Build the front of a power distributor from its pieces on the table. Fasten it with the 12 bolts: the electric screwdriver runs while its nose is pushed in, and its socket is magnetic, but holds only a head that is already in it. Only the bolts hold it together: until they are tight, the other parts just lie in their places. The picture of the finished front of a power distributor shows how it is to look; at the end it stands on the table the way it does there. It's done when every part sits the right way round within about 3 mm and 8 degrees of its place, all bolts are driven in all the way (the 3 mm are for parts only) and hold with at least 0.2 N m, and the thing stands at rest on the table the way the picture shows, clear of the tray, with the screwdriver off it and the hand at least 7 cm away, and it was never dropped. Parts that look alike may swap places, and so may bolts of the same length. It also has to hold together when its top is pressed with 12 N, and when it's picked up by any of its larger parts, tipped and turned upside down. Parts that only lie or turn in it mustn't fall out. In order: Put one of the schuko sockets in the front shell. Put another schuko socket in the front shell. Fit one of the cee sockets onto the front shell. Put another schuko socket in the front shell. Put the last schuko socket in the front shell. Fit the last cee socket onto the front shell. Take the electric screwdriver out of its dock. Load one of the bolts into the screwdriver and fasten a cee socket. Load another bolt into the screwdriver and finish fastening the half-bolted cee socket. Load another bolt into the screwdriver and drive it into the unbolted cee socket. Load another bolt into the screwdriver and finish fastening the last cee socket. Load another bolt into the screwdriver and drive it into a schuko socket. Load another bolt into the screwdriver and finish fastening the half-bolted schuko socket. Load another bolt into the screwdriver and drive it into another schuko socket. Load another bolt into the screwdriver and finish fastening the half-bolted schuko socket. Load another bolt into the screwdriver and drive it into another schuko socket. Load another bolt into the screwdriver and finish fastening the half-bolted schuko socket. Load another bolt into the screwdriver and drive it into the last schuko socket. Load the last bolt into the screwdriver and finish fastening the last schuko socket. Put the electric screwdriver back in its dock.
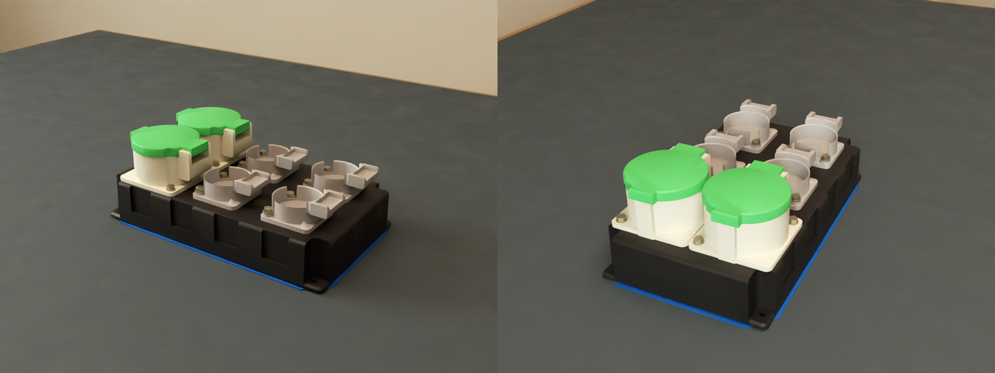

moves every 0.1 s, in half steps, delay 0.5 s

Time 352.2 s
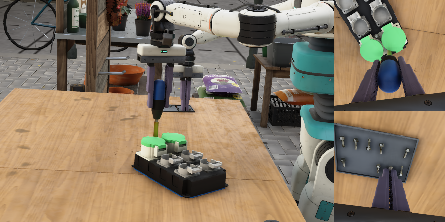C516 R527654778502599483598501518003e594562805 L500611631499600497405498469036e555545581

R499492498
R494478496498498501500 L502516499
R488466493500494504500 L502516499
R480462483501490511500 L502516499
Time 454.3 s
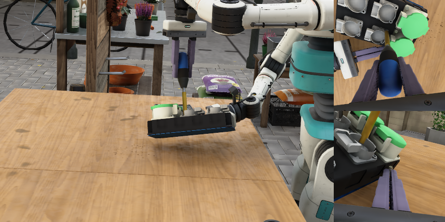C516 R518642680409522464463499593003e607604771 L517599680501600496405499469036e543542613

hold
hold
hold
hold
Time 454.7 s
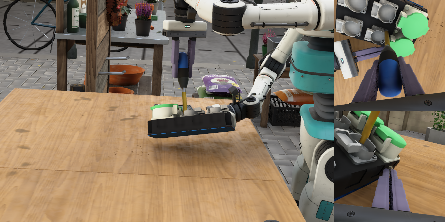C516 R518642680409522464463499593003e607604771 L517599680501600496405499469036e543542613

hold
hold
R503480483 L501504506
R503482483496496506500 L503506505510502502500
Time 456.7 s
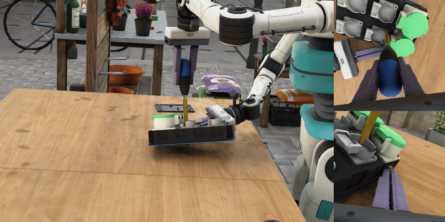C516 R519646680410525465461486591003e606604769 L518603674499600509406502467036e547547598

R505482478505492506500 L503502492517498503500
R506482477504492504500 L503502492519498502500
R505482478504494504500 L504502494518500505500
R505484478503494505500 L504502494518500505500
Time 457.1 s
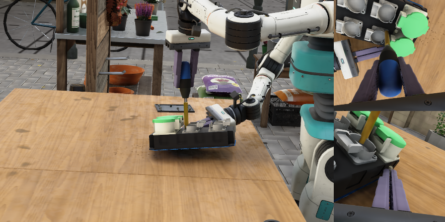C516 R519646679410527465459479589003e605604769 L519604670498599516406504466036e551549591

R505484478503494505500 L504500494517500503500
R505484478503492505500 L504500496517498503500
R505484479504494504500 L504500498515498504500
R505484479502494504500 L502500499515500504500
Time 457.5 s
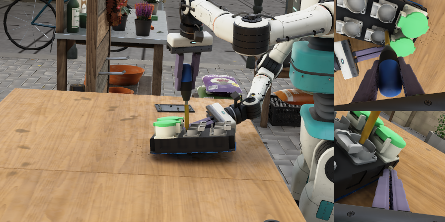C516 R519646678410529466458472587003e604604768 L520605667497597523406506465036e555550584

R505486479502494504500 L502500499515500504500
R505486479 L501500502
R505486479499494503500 L502498504513500503500
L500498504
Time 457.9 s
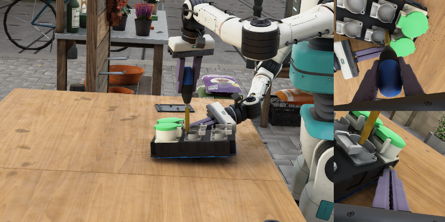C516 R519646677410529467458467585003e603604767 L520606663496596529407507465036e559552578

R506484481497494504500 L501496506
hold
L502496508
R505486482 L502496508511500504500
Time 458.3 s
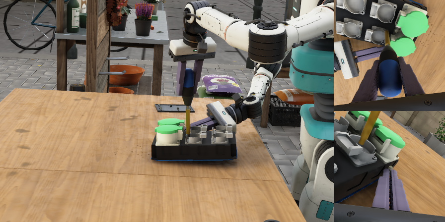C516 R519646677410531468458463583003e602604767 L521607661495594533407508465036e562553574

hold
hold
hold
hold
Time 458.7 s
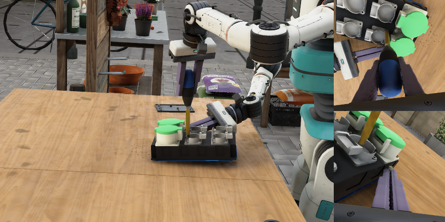C516 R519646677410531468458462582003e602604767 L521607661496594534407508465036e563553573

hold
hold
hold
hold
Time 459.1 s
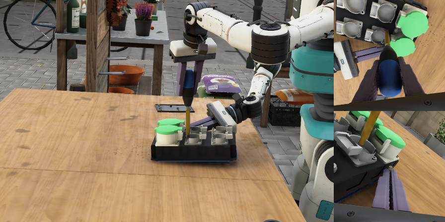C516 R519646677410531468458462582003e602604766 L521607660495594535407508465036e563553573

hold
hold
hold
hold
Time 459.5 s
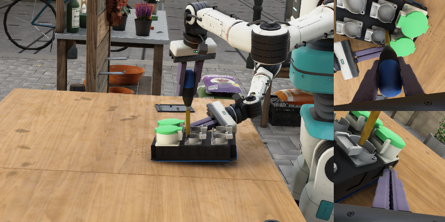C516 R519646677410531468458462582003e602604766 L521607660495594535407508465036e563553573

hold
hold
hold
hold
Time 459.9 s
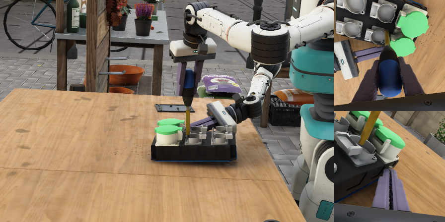C516 R519646677410531468458462582003e602604766 L521607660495594535407508465036e563553573

hold
hold
hold
hold
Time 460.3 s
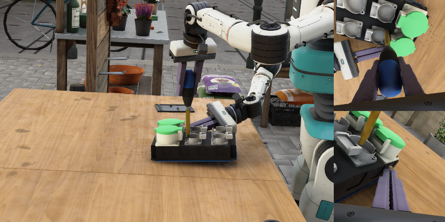C516 R519646677410531468458462582003e602604766 L521607660495594535407508465036e563553573

hold
hold
hold
hold
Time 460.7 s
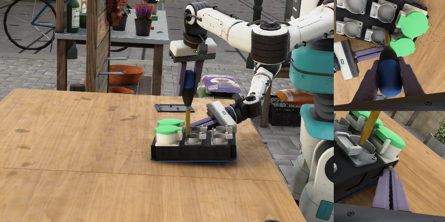C516 R519646677410531468458462582003e602604766 L521607660495594535407508465036e563553573

hold
hold
hold
hold
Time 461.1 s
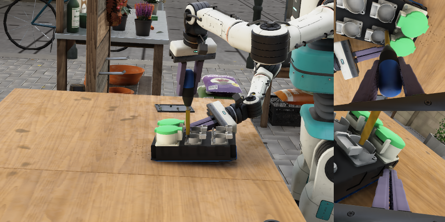C516 R519646677410531468458462582003e602604766 L521607660495594535407508465036e563553573

hold
hold
hold
hold
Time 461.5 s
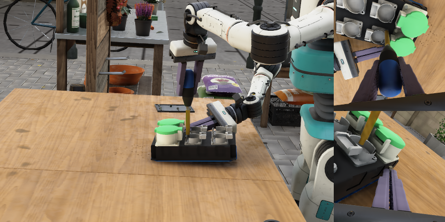C516 R519646677410531468458462582003e602604766 L521607660495594535407508465036e563553573

hold
hold
hold
hold
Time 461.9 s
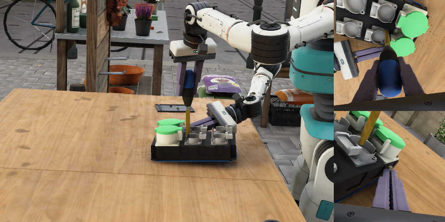C516 R519646677410531468458462582003e602604766 L521607660495594535407508465036e563553573

hold
hold
hold
hold
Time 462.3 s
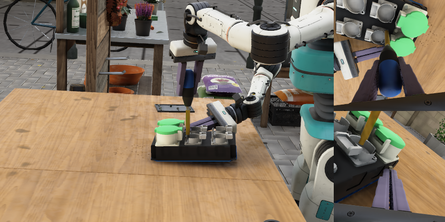C516 R519646677410531468458462582003e602604766 L521607660495594535407508465036e563553573

hold
R505488484
R506490486 L503498510
R505492488
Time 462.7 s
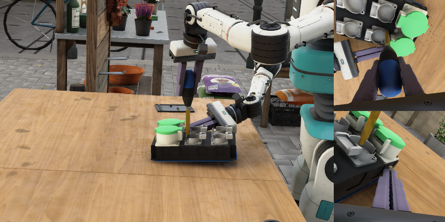C516 R519646677410531468458462582003e602604766 L521607660495594535407508465036e563553573

R506492490 L504498509509500505500
R505494493 L505500511
R504496496 L506500508507500505500
R506496499 L506500508507500505500
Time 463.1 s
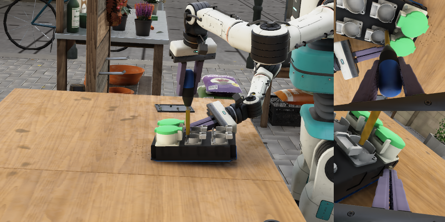C516 R519646677410531468458462582003e602604766 L521607660495594535407508465036e563553573

R505494502 L505500506507500505500
R505494506e495492513 L505500506507502505500
R504492512 L504500504505502506500
R504488518 L505500502
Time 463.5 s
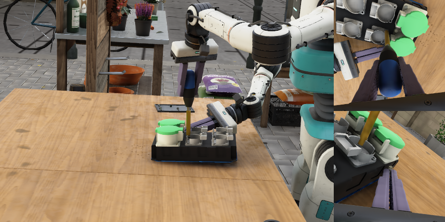C516 R519646677410530467457462582003e603604767 L522608661494594535407507465036e564553572

R503486525 L508498498501500502500
R502482530 L509498496499500503500
R503478532 L507498496
R503476534 L505498497
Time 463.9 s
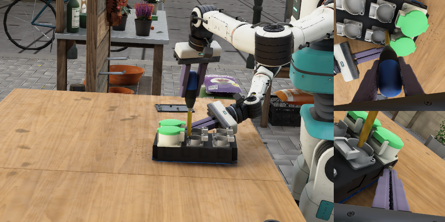C516 R520646678411529466456463582003e602603769 L523609661491593536406505465036e566554571

R503476534 L508498498498500501500
R503478530
R502484521 L505500497
R501492511
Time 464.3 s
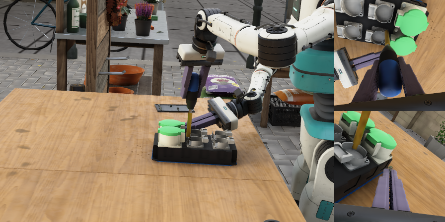C516 R520643683411529465456463582003e603601775 L524610662487592538406501465036e567554569

hold
hold
hold
hold
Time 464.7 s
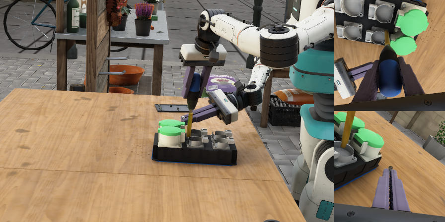C516 R521638690411529465456463582003e604597782 L525610662485591538406500465036e568554568

hold
hold
hold
hold
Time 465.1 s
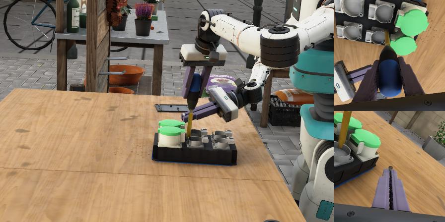C516 R521637692411529465456463582003e605597783 L525610662485591538406500465036e568554568

hold
hold
hold
hold
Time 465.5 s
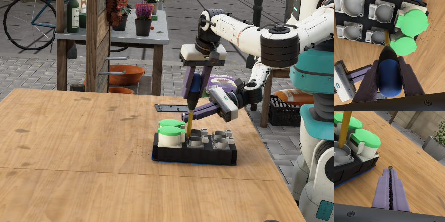C516 R521637692411529465456463582003e605597783 L525610662485591538406500465036e568554568

hold
hold
hold
hold
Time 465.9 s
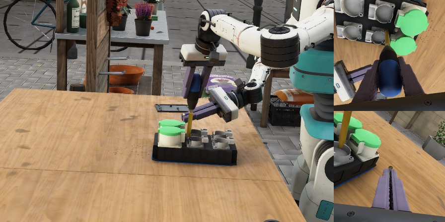C516 R521637692411529465456463582003e605597783 L525610662485591538406500465036e568554568

hold
hold
hold
hold
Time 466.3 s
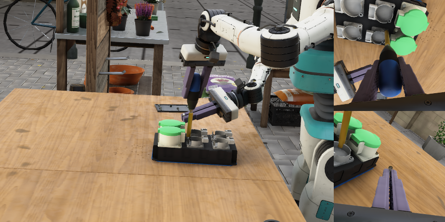C516 R521637692411529465456463582003e605597783 L525610662485591538406500465036e568554568

hold
hold
hold
hold
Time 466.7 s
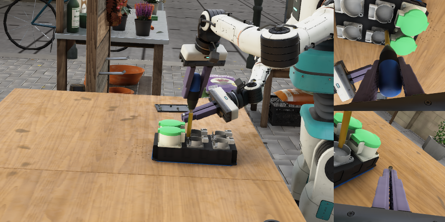C516 R521637692411529465456463582003e605597783 L525610662485591538406499465036e568554568

hold
hold
hold
hold
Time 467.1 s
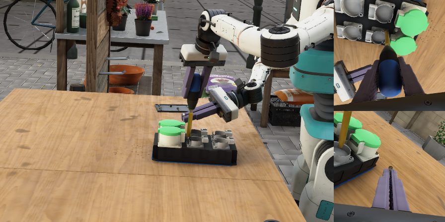C516 R521637692411529465456463582003e605597783 L525610662485591538406500465036e568554568

hold
hold
hold
hold
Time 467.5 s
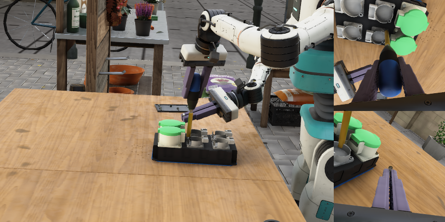C516 R521637692411529465456463582003e605597783 L525610662485591538406500465036e568554568

hold
hold
hold
hold
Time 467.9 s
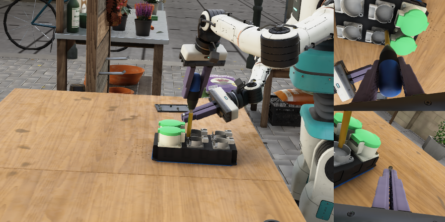C516 R521637692411529465456463582003e605597783 L525610662485591538406500465036e568554568

hold
hold
hold
hold
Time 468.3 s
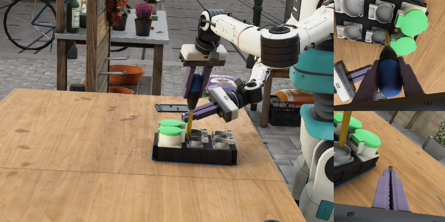C516 R521637692411529465456463582003e605597783 L525610662485591538406499465036e568554568

hold
hold
hold
hold
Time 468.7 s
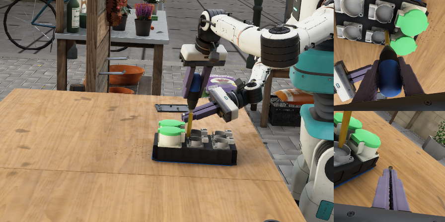C516 R521637692411529465456463582003e605597783 L525610662485591538406499465036e568554568

hold
hold
hold
hold
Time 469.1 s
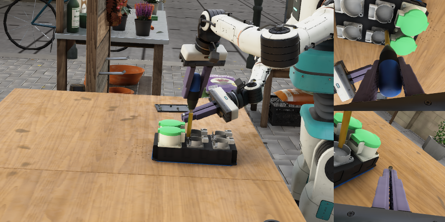C516 R521637692411529465456463582003e605597783 L525610662485591538406499465036e568554568

hold
hold
hold
hold
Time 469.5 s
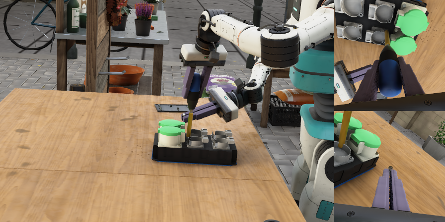C516 R521637692411529465456463582003e605597783 L525610662485591538406499465036e568554568

hold
hold
hold
hold
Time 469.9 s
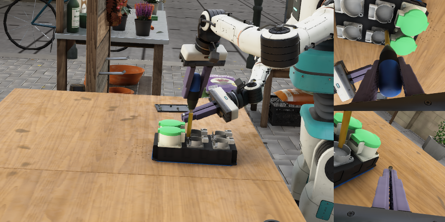C516 R521637692411529465456463582003e605597783 L525610662485591538406499465036e568554568

hold
hold
hold
hold
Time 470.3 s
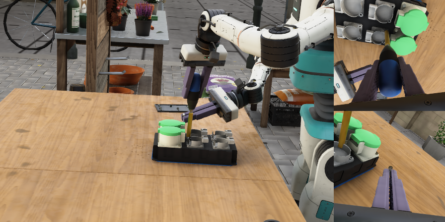C516 R521637692411529465456463582003e605597783 L525610662485591538406500465036e568554568

hold
hold
hold
hold
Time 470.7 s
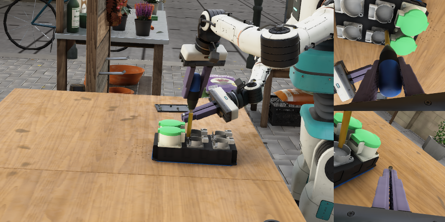C516 R521637692411529465456463582003e605597783 L525610662485591538406499465036e568554568

hold
hold
hold
hold
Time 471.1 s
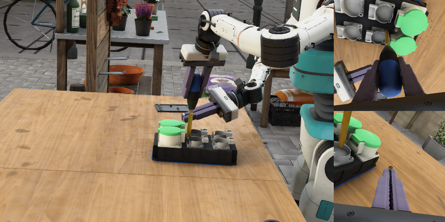C516 R521637692411529465456463582003e605597783 L525610662485591538406500465036e568554568

hold
hold
hold
hold
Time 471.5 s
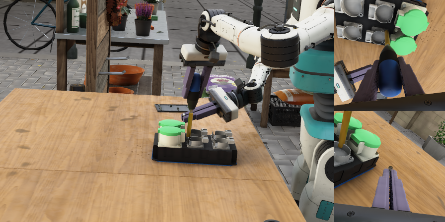C516 R521637692411529465456463582003e605597783 L525610662485591538406499465036e568554568

hold
hold
hold
hold
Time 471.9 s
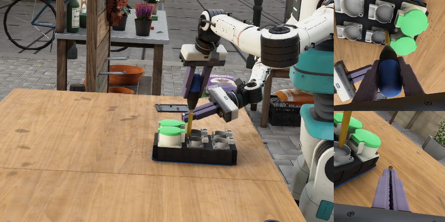C516 R521637692411529465456463582003e605597783 L525610662485591538406500465036e568554568

hold
hold
hold
hold
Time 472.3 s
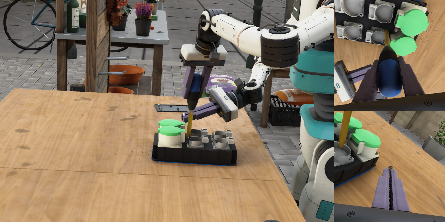C516 R521637692411529465456463582003e605597783 L525610662485591538406499465036e568554568

hold
hold
hold
hold
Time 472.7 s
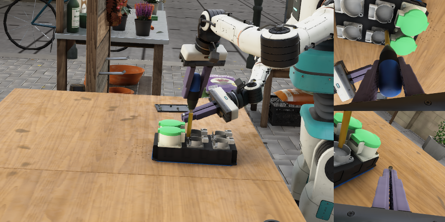C516 R521637692411529465456463582003e605597783 L525610662485591538406500465036e568554568

hold
hold
hold
hold
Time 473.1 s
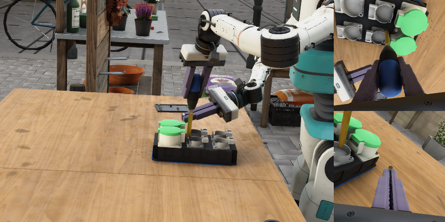C516 R521637692411529465456463582003e605597783 L525610662485591538406500465036e568554568

hold
hold
hold
hold
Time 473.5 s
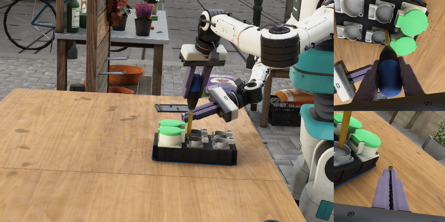C516 R521637692411529465456463582003e605597783 L525610662485591538406500465036e568554568

hold
hold
hold
hold
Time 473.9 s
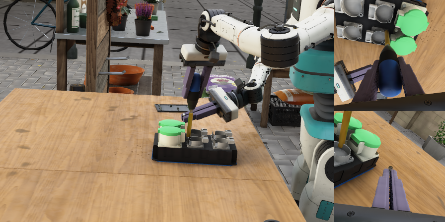C516 R521637692411529465456463582003e605597783 L525610662485591538406499465036e568554568

hold
hold
hold
hold
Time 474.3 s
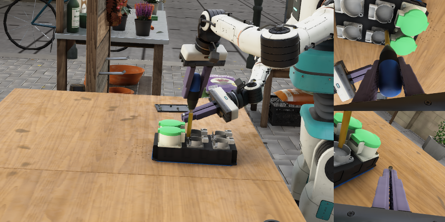C516 R521637692411529465456463582003e605597783 L525610662485591538406499465036e568554568

hold
hold
hold
hold
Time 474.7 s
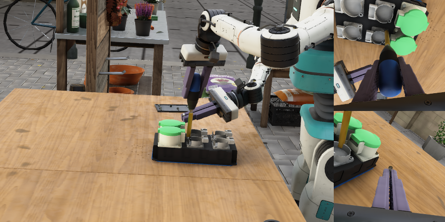C516 R521637692411529465456463582003e605597783 L525610662485591538406499465036e568554568

hold
hold
hold
hold
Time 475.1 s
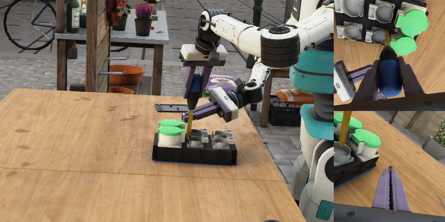C516 R521637692411529465456463582003e605597783 L525610662485591538406500465036e568554568

hold
hold
hold
hold
